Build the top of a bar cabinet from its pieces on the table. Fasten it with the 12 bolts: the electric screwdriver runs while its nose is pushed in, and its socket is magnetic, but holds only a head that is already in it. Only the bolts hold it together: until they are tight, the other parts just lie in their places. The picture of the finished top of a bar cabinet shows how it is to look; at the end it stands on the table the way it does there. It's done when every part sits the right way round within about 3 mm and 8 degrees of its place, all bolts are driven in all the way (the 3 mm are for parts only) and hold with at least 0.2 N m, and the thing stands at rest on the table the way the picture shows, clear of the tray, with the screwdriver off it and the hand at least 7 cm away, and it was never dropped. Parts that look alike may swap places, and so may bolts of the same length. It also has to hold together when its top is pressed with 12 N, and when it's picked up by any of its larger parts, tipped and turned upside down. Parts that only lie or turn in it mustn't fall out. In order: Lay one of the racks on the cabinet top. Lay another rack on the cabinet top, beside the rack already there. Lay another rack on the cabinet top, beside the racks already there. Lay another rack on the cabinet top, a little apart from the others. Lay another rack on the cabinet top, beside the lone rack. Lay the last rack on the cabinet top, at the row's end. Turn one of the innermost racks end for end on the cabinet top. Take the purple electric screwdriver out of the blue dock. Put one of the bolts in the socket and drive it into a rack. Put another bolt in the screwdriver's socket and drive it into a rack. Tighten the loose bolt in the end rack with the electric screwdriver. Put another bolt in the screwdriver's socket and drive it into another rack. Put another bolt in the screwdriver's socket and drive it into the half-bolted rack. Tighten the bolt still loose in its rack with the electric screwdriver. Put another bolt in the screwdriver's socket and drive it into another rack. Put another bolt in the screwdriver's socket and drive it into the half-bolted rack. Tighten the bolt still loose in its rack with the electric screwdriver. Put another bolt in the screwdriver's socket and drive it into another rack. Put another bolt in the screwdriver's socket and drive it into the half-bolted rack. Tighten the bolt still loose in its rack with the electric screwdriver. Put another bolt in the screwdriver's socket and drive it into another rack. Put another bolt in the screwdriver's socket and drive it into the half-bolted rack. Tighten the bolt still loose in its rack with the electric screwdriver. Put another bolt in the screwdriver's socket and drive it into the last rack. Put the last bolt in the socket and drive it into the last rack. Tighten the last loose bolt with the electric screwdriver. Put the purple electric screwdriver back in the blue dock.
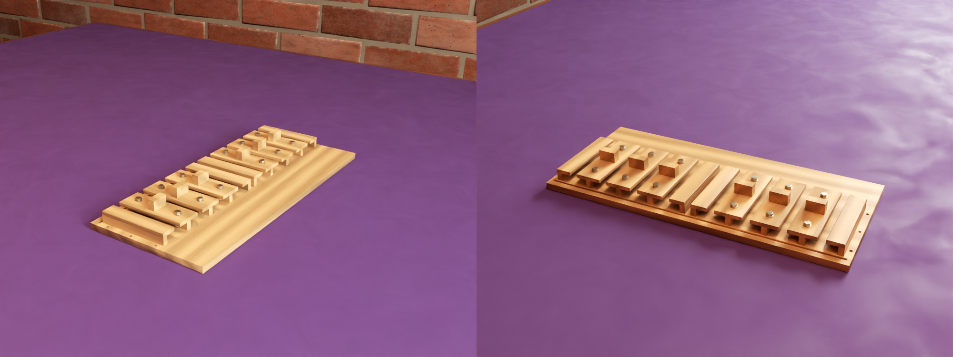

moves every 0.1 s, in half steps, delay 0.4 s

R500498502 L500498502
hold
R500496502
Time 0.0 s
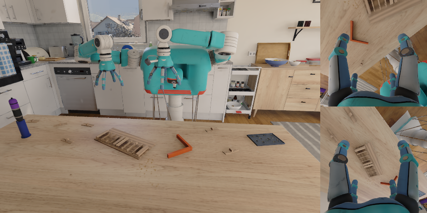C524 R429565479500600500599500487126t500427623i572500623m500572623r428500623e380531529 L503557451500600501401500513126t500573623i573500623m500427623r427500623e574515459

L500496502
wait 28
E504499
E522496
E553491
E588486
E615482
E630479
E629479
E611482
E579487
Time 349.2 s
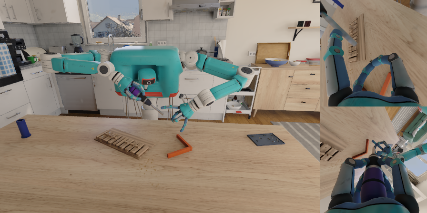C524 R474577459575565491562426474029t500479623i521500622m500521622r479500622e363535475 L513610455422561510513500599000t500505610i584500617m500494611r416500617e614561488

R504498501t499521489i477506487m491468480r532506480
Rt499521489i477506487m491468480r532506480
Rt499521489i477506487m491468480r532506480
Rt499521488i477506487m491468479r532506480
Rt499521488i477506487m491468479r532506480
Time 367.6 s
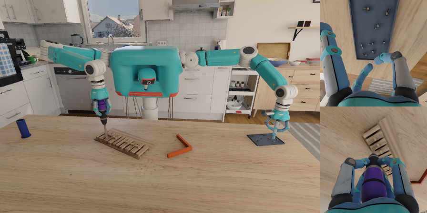C524 R427590443500600501595501470029t500479622i521500622m500521622r479500622e365521476 L647623444500600500421500561008t500511611i597500608m500489611r404500608e622536504

Rt499521488i474504484m493468480r532504480 L499524502500504500500
Rt499521488i474504484m493468480r531504480 L499532504500504500500
Rt499521488i474504484m493468480r531504480 L501532504500504500500
Rt499521488i474504484m493468480r532504480 L499526502
Rt499521488i474504484m493468480r532504480 L499518502498502499500
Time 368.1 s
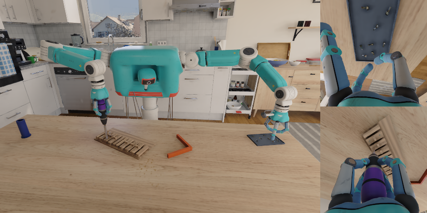C524 R427590443500600501595500470029t500479622i521500622m500521622r479500622e365521476 L646626444500600500421500562008t500511611i597500608m500489611r404500608e622537504

Rt499521488i474504484m493468480r532504480 L499512502
Rt499521488i474504484m493468480r531504480 L499508504
Rt499521488i474504484m493468480r531504480 L497504503
Rt499521488i474504484m493468480r532504480 L495502503
Rt499521488i474504484m493468480r532504480 L498502501
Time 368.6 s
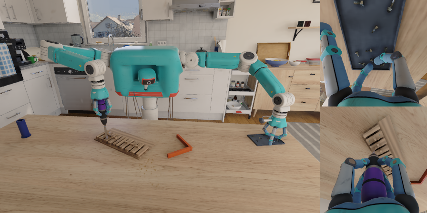C524 R427590443500600501595501470029t500479622i521500622m500521622r479500622e365521475 L646633445500600499423501564008t500511611i597500608m500489611r404500608e622543503

Rt499521488i474504484m493468480r532504480 Lt500501501m500500501
R502496501t499521488i474504484m493468480r532504480
Rt499521488i474504484m493468480r531504480
Rt499521488i474504484m493468480r531504480 Lt500502502m500499502
Rt499521488i474504484m493468480r532504480
